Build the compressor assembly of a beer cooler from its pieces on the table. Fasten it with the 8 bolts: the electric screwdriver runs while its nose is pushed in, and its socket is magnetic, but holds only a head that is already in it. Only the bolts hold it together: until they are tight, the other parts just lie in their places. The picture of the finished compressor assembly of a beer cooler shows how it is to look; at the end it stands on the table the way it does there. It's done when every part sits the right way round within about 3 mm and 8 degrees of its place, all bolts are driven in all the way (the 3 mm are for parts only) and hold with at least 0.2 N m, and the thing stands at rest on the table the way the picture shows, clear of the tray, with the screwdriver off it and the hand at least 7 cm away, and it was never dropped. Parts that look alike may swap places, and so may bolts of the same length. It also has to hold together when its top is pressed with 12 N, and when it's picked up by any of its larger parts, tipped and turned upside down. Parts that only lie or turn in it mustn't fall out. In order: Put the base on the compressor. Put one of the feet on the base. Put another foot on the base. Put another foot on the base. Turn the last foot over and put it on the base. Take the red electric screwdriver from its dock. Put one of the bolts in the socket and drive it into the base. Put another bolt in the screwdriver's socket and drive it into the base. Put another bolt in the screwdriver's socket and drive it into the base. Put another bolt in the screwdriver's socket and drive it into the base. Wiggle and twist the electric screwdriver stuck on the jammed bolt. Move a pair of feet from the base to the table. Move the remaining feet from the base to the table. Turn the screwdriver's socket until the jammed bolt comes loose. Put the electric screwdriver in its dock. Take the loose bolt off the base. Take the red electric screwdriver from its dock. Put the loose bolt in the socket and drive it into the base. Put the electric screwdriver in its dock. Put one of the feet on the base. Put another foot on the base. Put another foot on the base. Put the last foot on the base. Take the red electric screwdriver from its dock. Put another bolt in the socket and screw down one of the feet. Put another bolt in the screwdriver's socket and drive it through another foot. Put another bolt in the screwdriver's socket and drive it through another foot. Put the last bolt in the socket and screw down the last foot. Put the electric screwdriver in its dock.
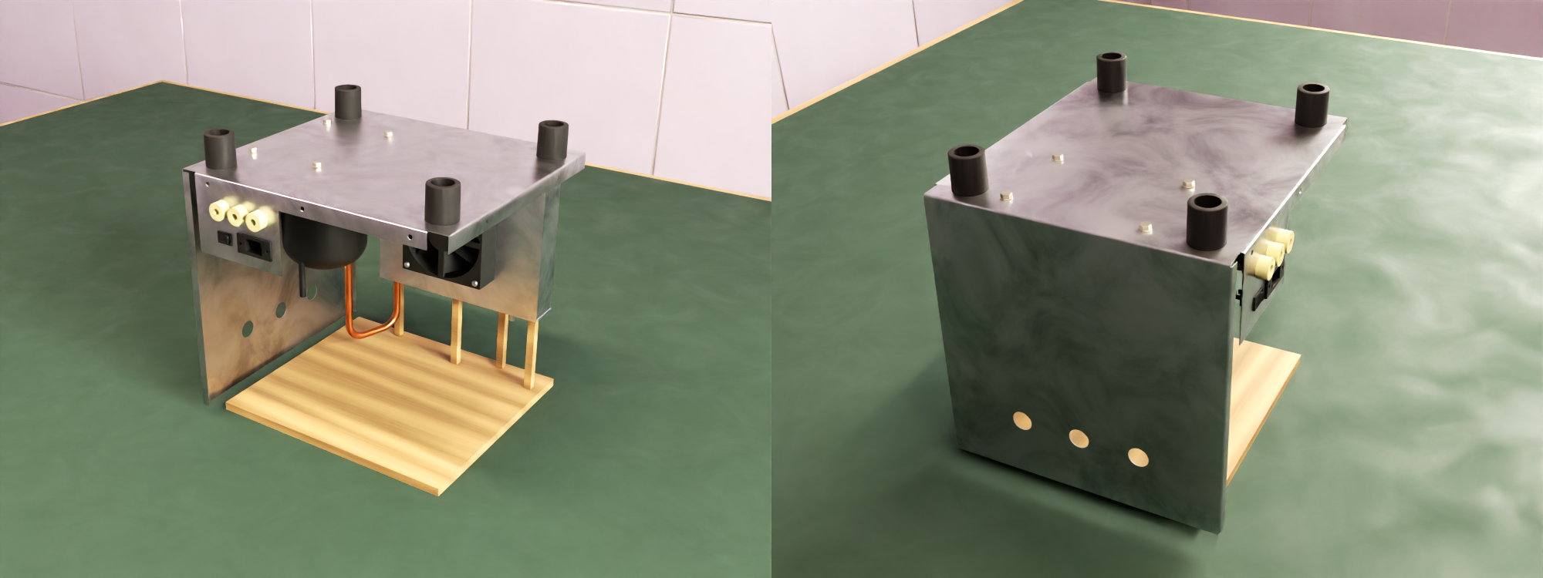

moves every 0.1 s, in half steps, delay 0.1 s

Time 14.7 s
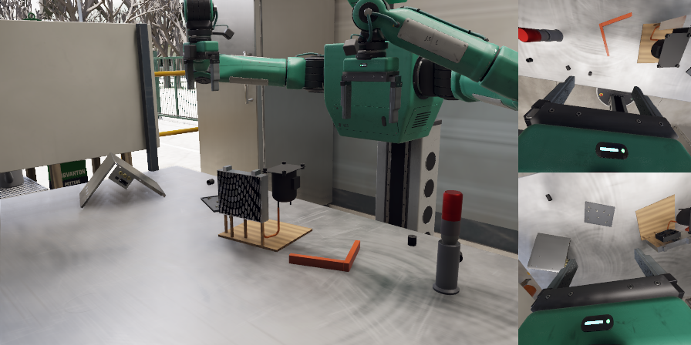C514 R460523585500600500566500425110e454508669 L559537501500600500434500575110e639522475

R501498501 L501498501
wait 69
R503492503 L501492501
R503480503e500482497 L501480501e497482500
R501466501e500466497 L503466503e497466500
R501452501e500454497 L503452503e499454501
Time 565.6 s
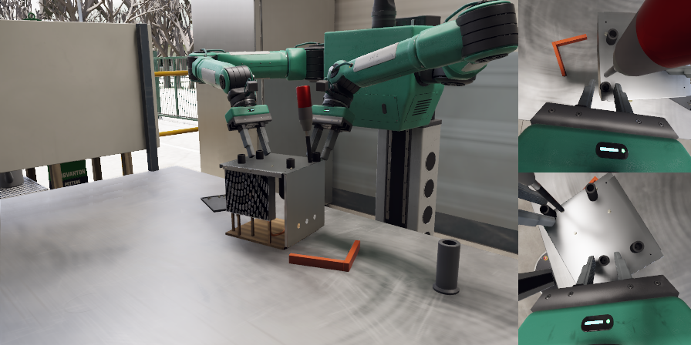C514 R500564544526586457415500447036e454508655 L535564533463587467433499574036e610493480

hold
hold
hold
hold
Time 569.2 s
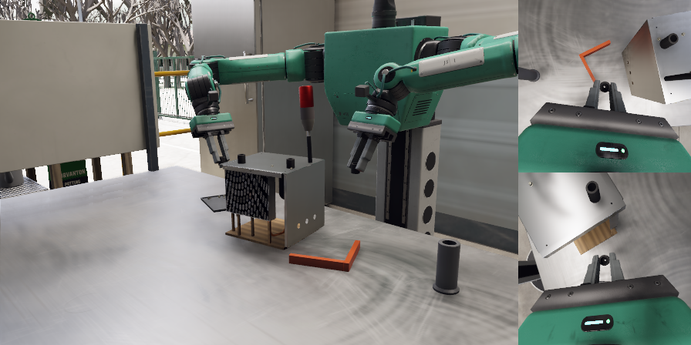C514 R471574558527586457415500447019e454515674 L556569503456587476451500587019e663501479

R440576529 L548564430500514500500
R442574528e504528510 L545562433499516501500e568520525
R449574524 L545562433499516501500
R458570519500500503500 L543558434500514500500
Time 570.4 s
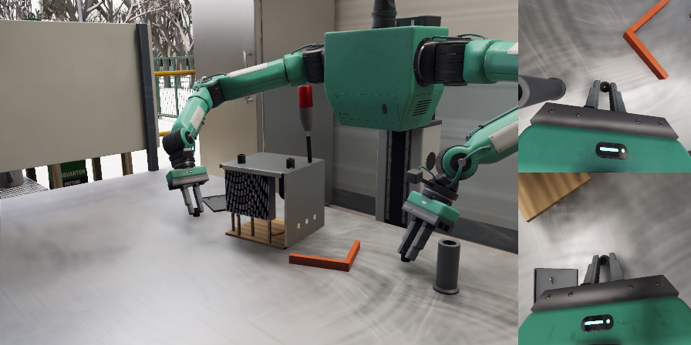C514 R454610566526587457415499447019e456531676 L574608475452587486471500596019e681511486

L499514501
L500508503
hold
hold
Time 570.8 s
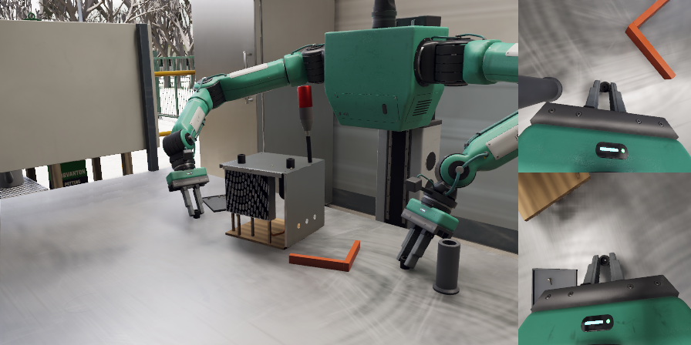C514 R454610566526587457415500447019e456531676 L574610475452587486471500596019e679512485

L499498501
hold
hold
L501498501
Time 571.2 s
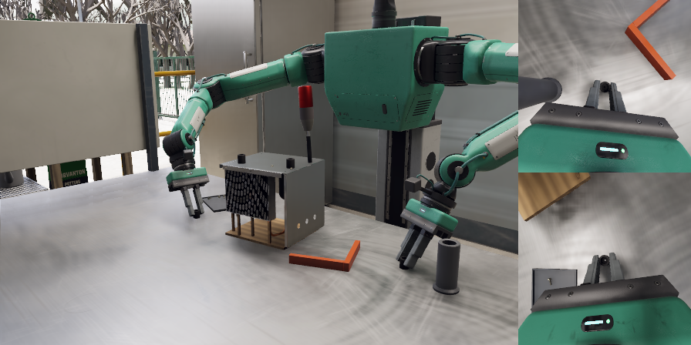C514 R454610566526587457415500447019e456531676 L574610475452587486471500596019e679512485

hold
hold
hold
hold
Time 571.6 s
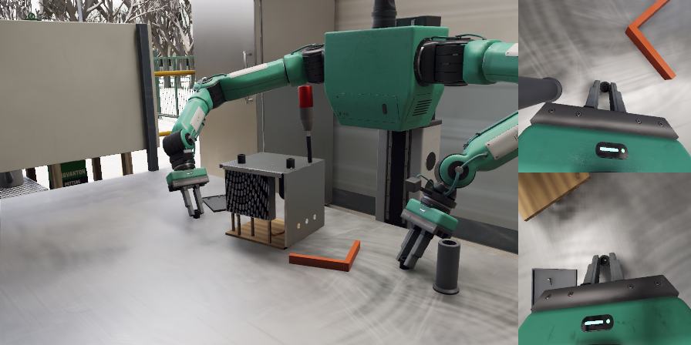C514 R454610566526587457415499447019e456531676 L574610475452587486471500596019e679512485

hold
hold
hold
hold
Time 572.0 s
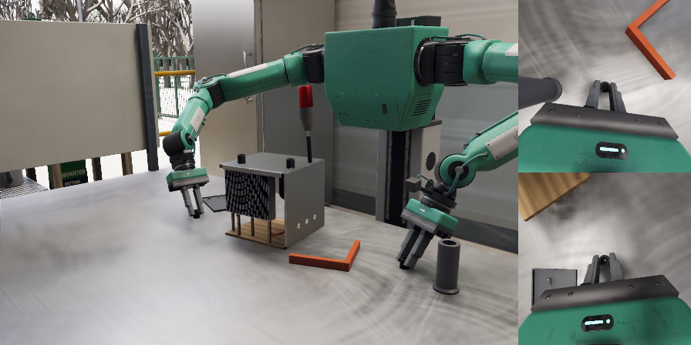C514 R454610566526587457415499447019e456531676 L574610475452587486471500596019e679512485

hold
hold
hold
hold
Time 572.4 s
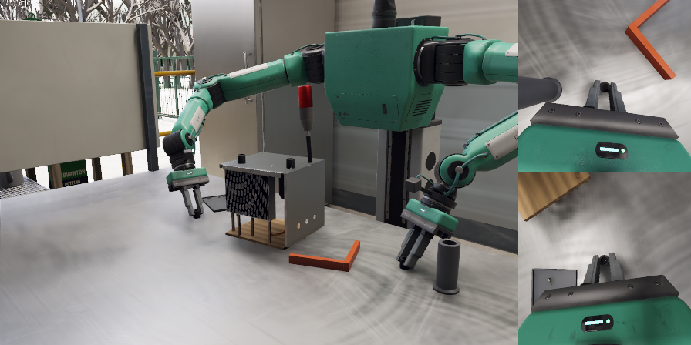C514 R454610566526587457415499447019e456531676 L574610475452587486471500596019e679512485

hold
hold
hold
hold
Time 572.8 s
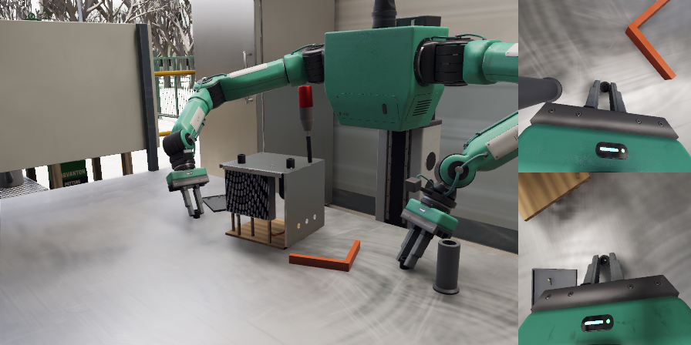C514 R454610566526587457415499447019e456531676 L574610475452587486471500596019e679512485

hold
hold
hold
hold
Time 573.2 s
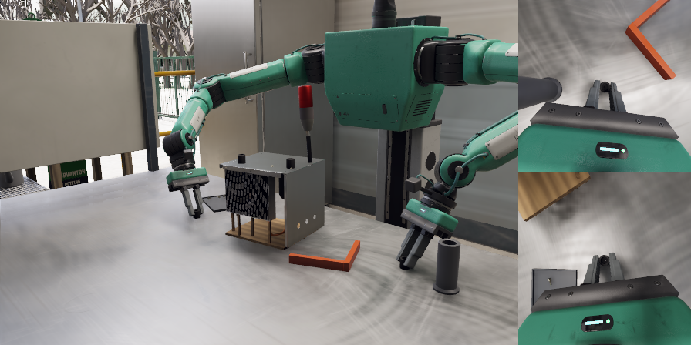C514 R454610566526587457415499447019e456531676 L574610475452587486471500596019e679512485

hold
hold
hold
hold
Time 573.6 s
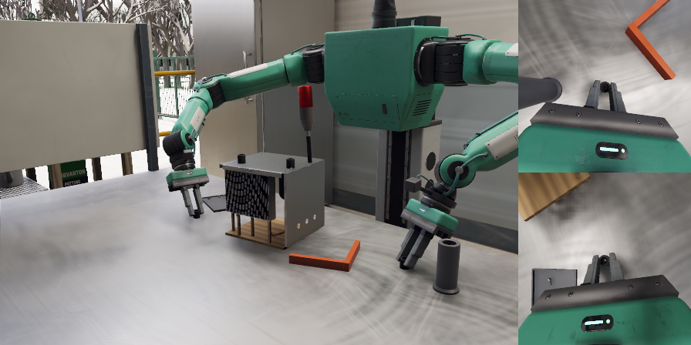C514 R454610566526587457415499447019e456531676 L574610475452587486471500596019e679512485

hold
hold
hold
hold
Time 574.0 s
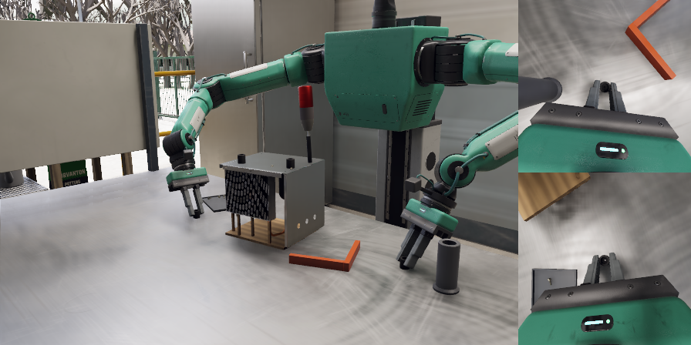C514 R454610566526587457415499447019e456531676 L574610475452587486471500596019e679512485

hold
hold
hold
hold
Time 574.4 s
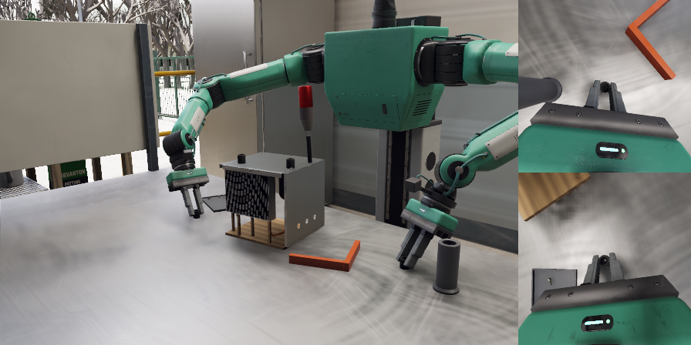C514 R454610566526587457415499447019e456531676 L574610475452587486471500596019e679512485

hold
hold
hold
hold
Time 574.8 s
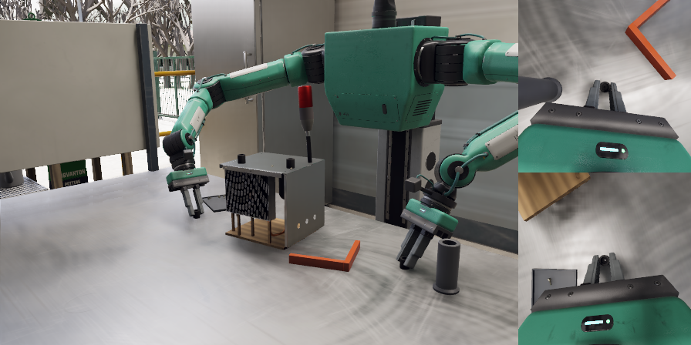C514 R454610566526587457415499447019e456531676 L574610475452587486471500596019e679512485

hold
hold
hold
hold
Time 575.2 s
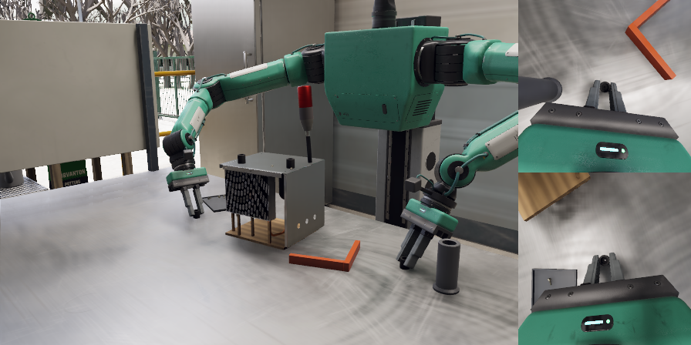C514 R454610566526587457415499447019e456531676 L574610475452587486471500596019e679512485

hold
hold
hold
hold
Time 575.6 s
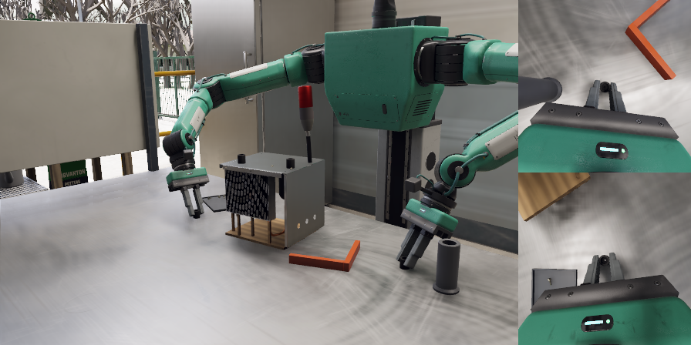C514 R454610566526587457415499447019e456531676 L574610475452587486471500596019e679512485

hold
hold
hold
hold
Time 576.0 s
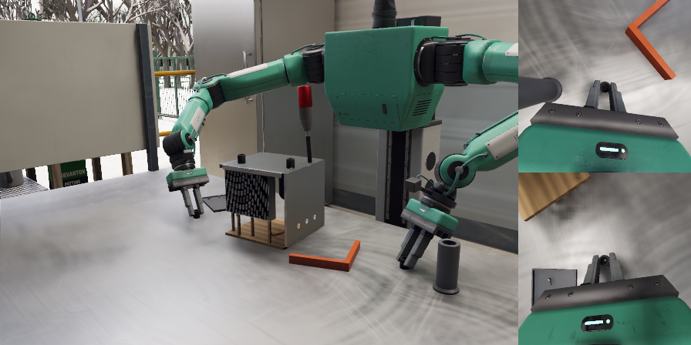C514 R454610566526587457415499447019e456531676 L574610475452587486471500596019e679512485

hold
hold
hold
hold
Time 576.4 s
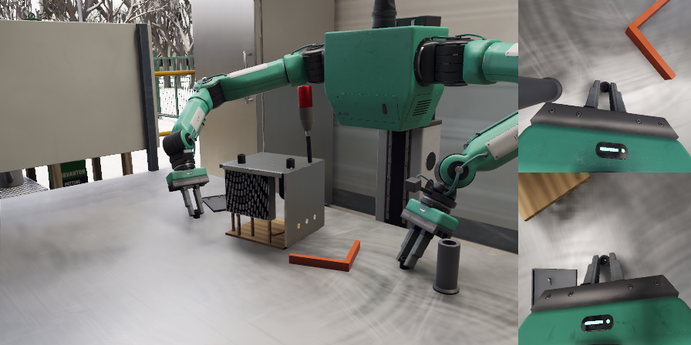C514 R454610566526587457415499447019e456531676 L574610475452587486471500596019e679512485

hold
R501500501500500500517 L501498501500500500518
hold
hold
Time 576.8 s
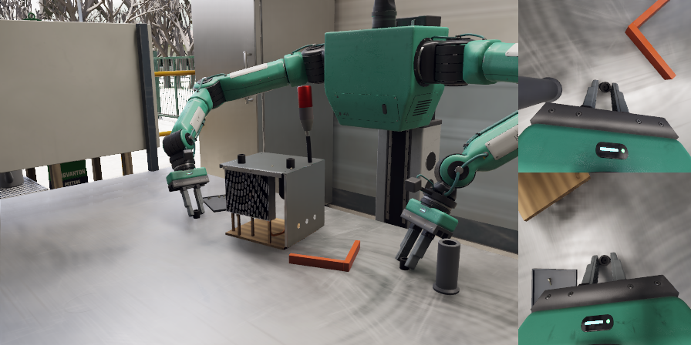C514 R454610566526587458415500447036e456531676 L574610475452587486471500596037e679512485

R500498503
hold
R500492503 L503494503
R500486506 L503488503
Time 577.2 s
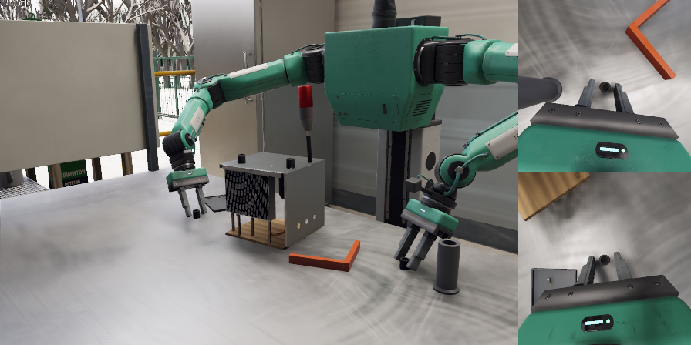C514 R454610566526587458415500447036e456531676 L574610475452587486471500596037e679512485

R498476507 L505478503
R498470507 L508468506
R500462506 L508462506
R501456504501502499500e496474504 L504462507501498499500
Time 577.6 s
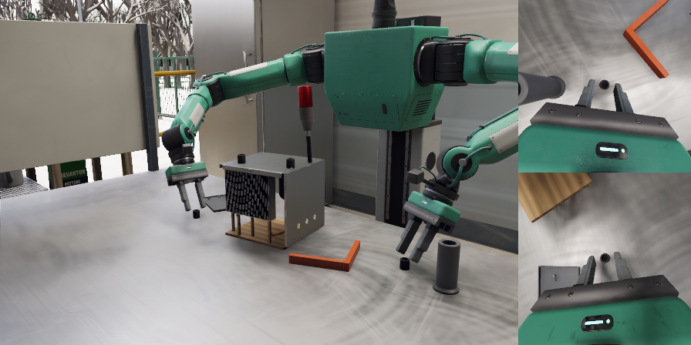C514 R453604567526587457415499447036e456529678 L575604476452587486471500596037e683511487

R507452496506506500500 L494462511506496495500
R516450488510512502500 L479464516509492489500
R527442479513516502500 L463462522511488485500
R534430472515520502500 L450458531515484481500
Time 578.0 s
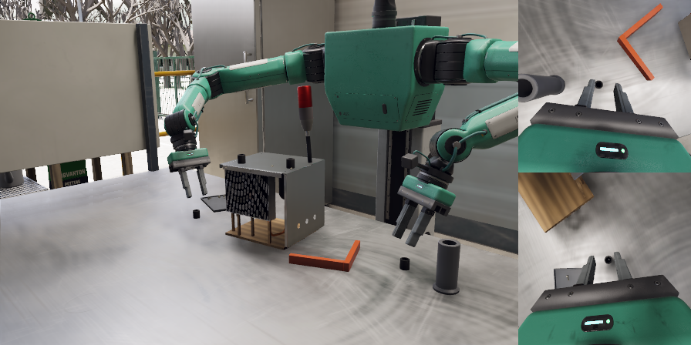C514 R456593564522589461411502454036e454521676 L571596479459591488465496594037e679509485

R537420467517524504500 L441454536518480478500
R540416464518526505500 L438452539520478474500
R540416464521526505500 L438450539520480474500e391466471
R543416464522526504500e504438427 L438446539520480477500
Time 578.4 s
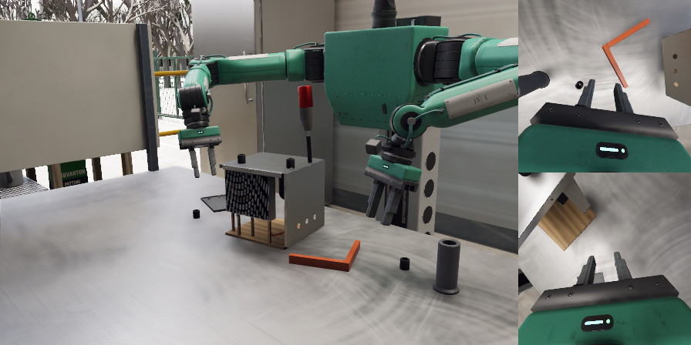C514 R465576556512595471404504472036e453510665 L558586487477597497450491586037e659503478

R543414464520526504500 L438444539520480477500
R545410463520526504500 L437444538521480476500
R546422461520526504500 L437448538520480474500
R551432455520526504500 L436448539520478474500
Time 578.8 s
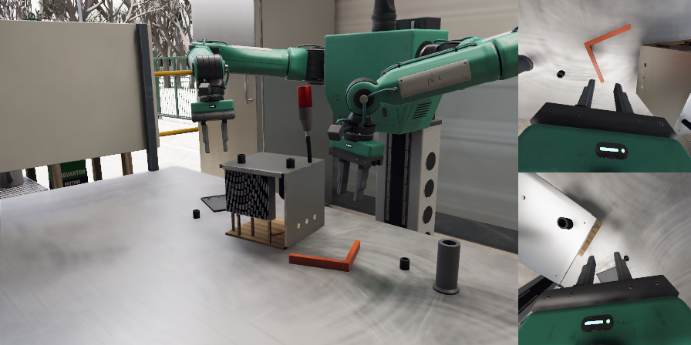C514 R474558548505599484400504493036e456497649 L544574495495599510436489576037e637497476

R552450450520524504500 L438448539518478476500
R555468448518522502500 L438446539520480477500
R548494457514518504500 L438444539520480477500e403482517
R540516467511514503500 L436444539521480476500
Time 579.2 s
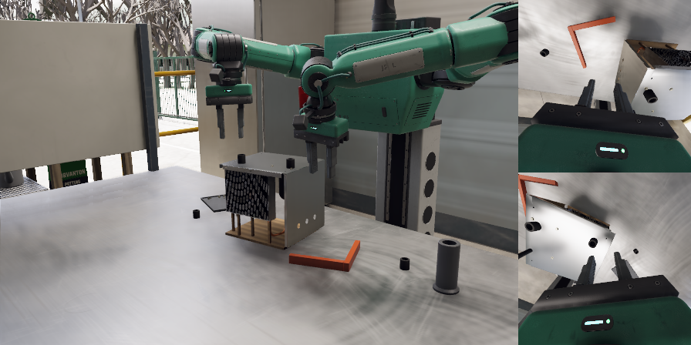C514 R485551537501600496400501509036e463490630 L531563502510596525423492563037e616493479

R525532480507510502500 L437448540520480477500
R512540492 L441458539518480478500
R504538499500502500500 L453470537514484482500
R504536502 L467490535509488486500e445506520
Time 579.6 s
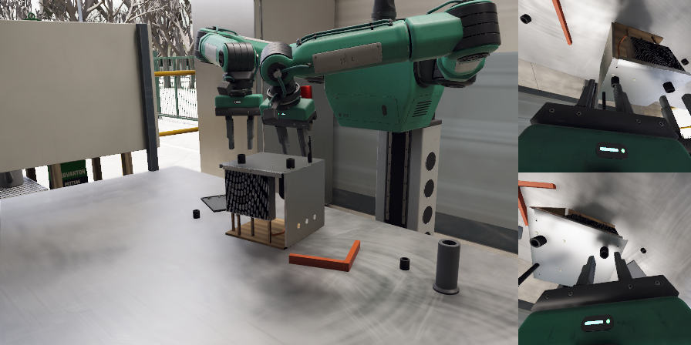C514 R488560534500600500401500515036e465493624 L517554511522589541413498550037e599492484

R504526502 L484510530508492491500
R501518501 L499524525504496496500
R501512501 L506532519501498499500
R501504501 L508530515
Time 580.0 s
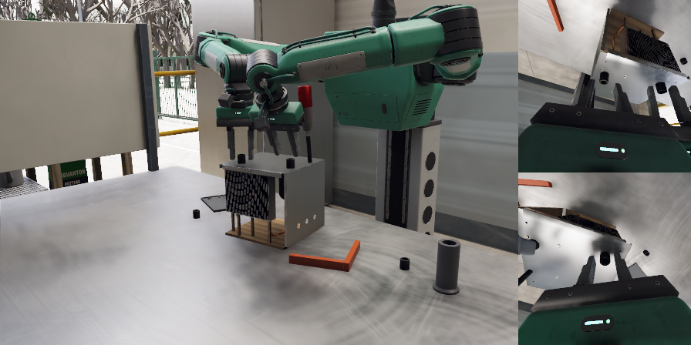C514 R489564534500600500401500514036e465495623 L516559516524587544412500547037e595495485

R501500501 L506524513
L505516512
L504510507
L504508504
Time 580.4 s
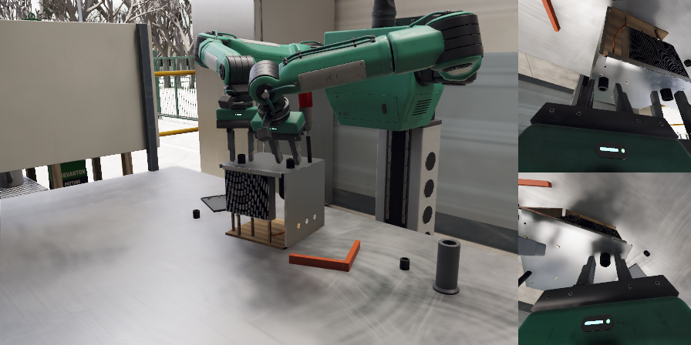C514 R489564534500600500401500514036e465495623 L517563518524587544412500547037e596497485

hold
hold
hold
hold
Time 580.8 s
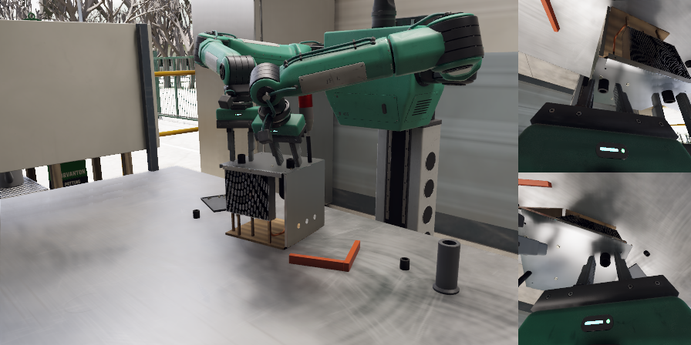C514 R489564534500600500401500514036e465495623 L517564518524587544412500547037e596497484

hold
hold
hold
hold
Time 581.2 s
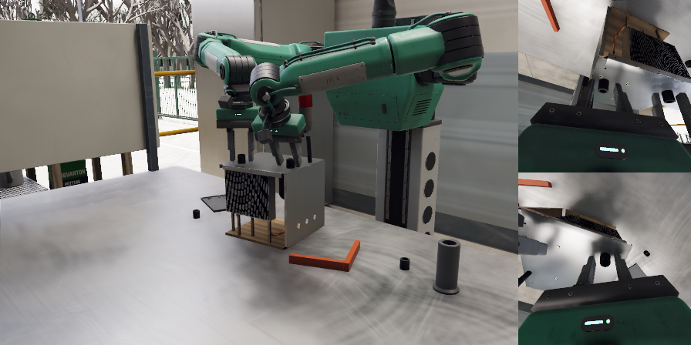C514 R489564534500600500401500514036e465495623 L517564518524587544412500547037e596497484

hold
hold
hold
hold
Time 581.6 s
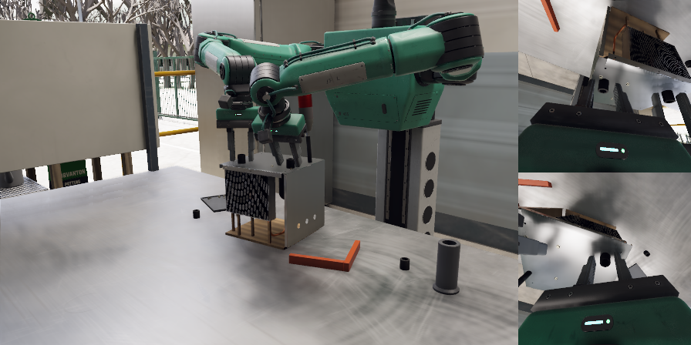C514 R489564534500600500401500514036e465495623 L517564518524587544412500547037e596497484

hold
hold
hold
hold
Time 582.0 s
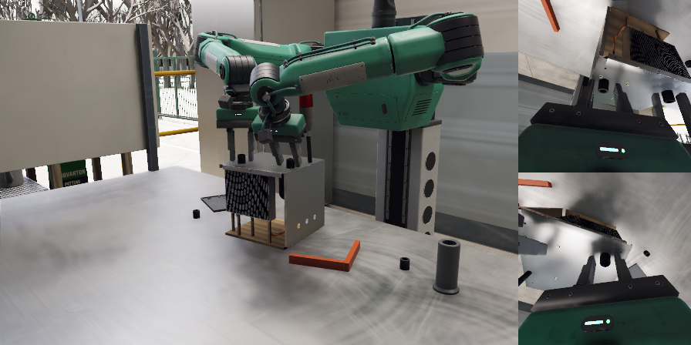C514 R489564534500600500401500514036e465495623 L517564518524587544412500547037e596497484

hold
hold
hold
hold
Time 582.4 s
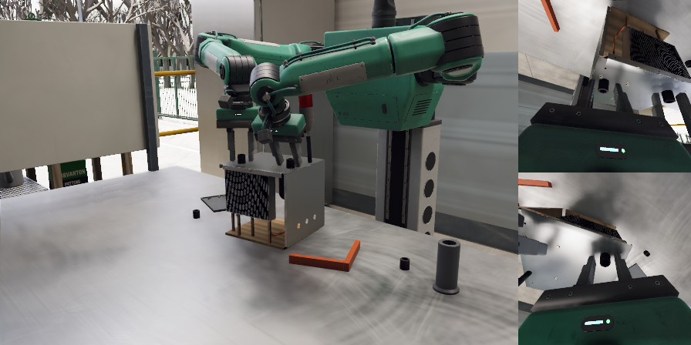C514 R489564534500600500401500514036e465495623 L517564518524587544412500547037e596497484

hold
hold
hold
hold
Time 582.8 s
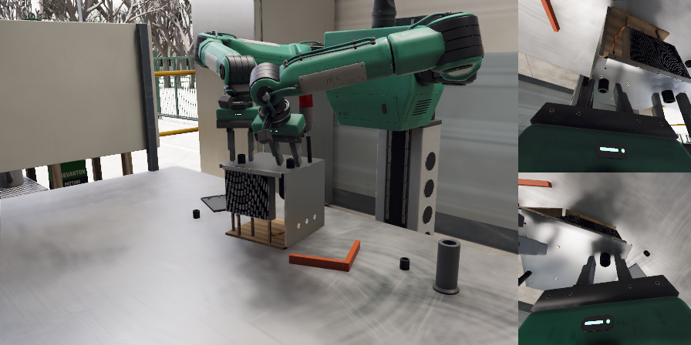C514 R489564534500600500401500514036e465495623 L517564518524587544412500547037e596497484

hold
hold
hold
hold
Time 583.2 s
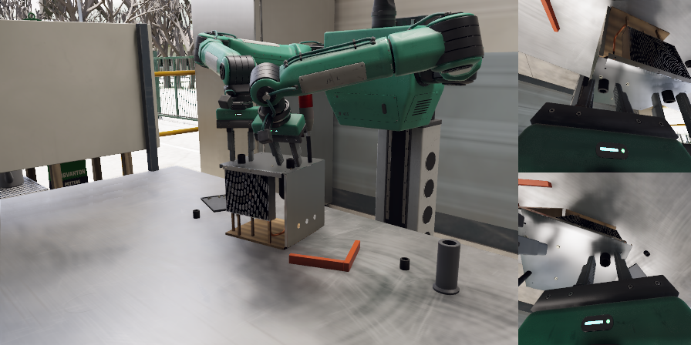C514 R489564534500600500401500514036e465495623 L517564518524587544412500547037e596497484

hold
hold
hold
hold
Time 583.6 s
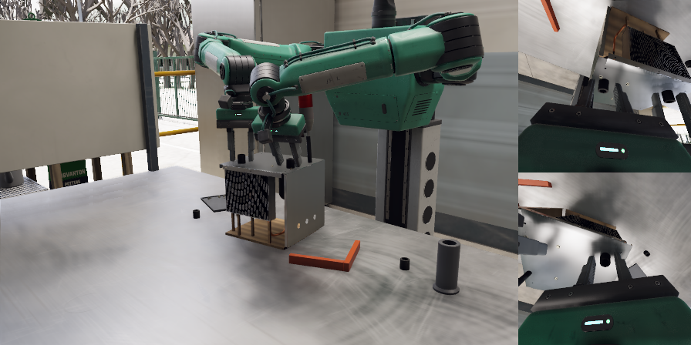C514 R489564534500600500401500514036e465495623 L517564518524587544412500547037e596497484

hold
hold
hold
hold
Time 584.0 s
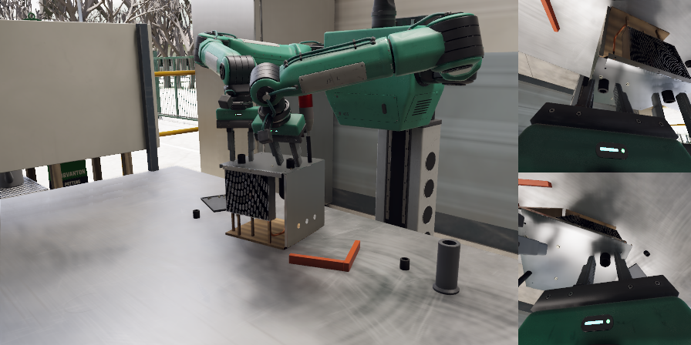C514 R489564534500600500401500514036e465495623 L517564518524587544412500547037e596497484

hold
hold
hold
hold
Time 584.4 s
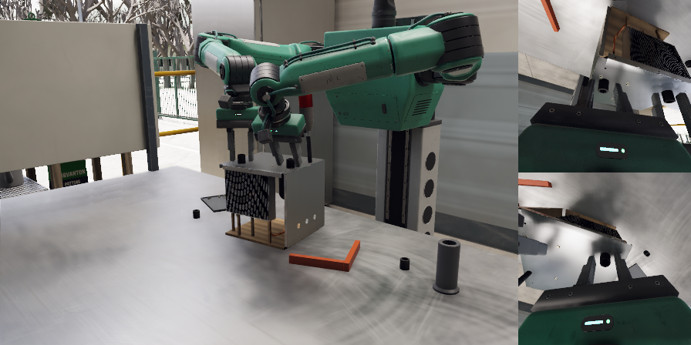C514 R489564534500600500401500514036e465495623 L517564518524587544412500547037e596497484

hold
hold
hold
hold
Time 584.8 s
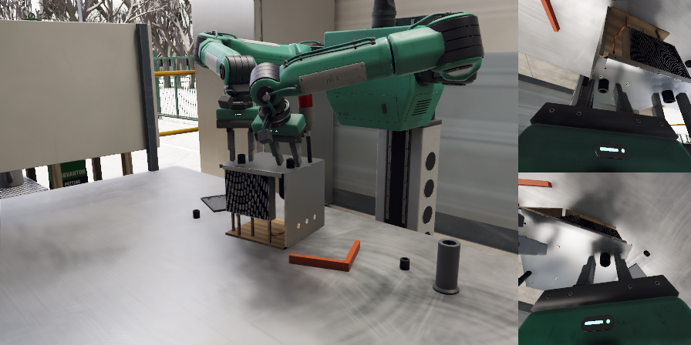C514 R489564534500600500401500514036e465495623 L517564518524587544412500547037e596497484

hold
hold
hold
hold
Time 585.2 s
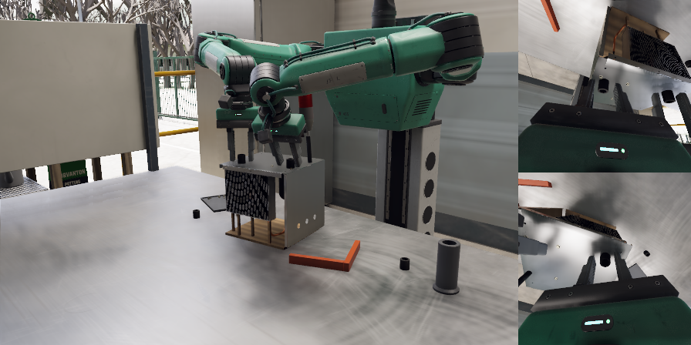C514 R489564534500600500401500514036e465495623 L517564518524587544412500547037e596497484

hold
hold
hold
hold
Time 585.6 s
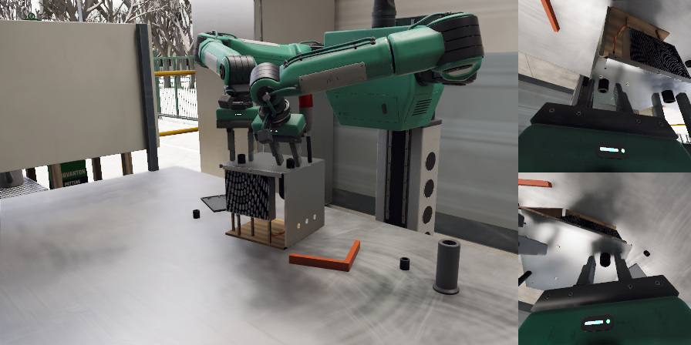C514 R489564534500600500401500514036e465495623 L517564518524587544412500547037e596497484

hold
hold
hold
hold
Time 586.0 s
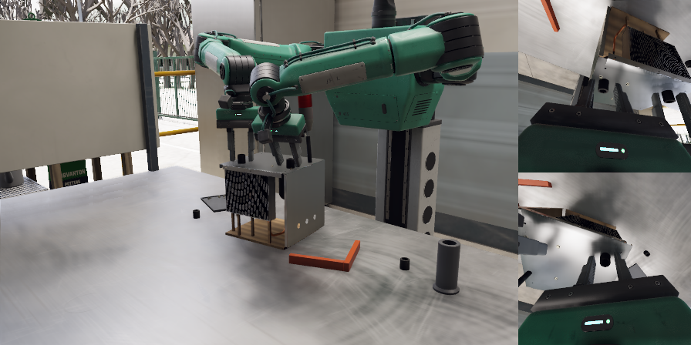C514 R489564534500600500401500514036e465495623 L517564518524587544412500547037e596497484

hold
hold
hold
hold
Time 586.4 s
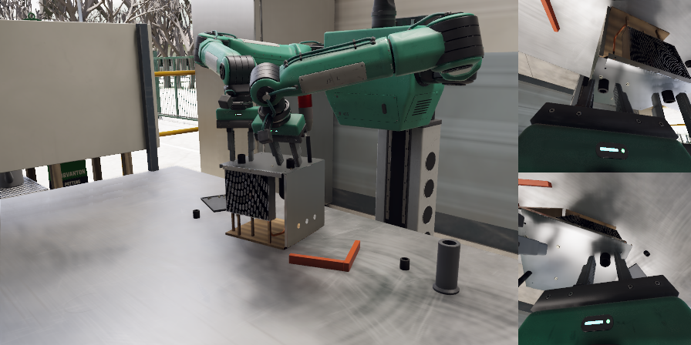C514 R489564534500600500401500514036e465495623 L517564518524587544412500547037e596497484

hold
hold
hold
hold
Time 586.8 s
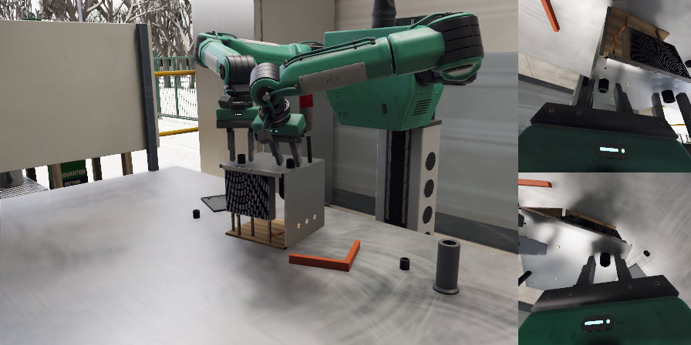C514 R489564534500600500401500514036e465495623 L517564518524587544412500547037e596497484

hold
hold
hold
hold
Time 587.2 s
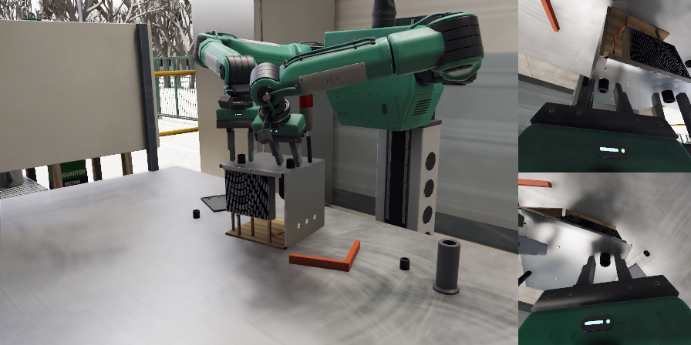C514 R489564534500600500401500514036e465495623 L517564518524587544412500547037e596497484

hold
hold
hold
R501498501500500500464 L501498501500500500464
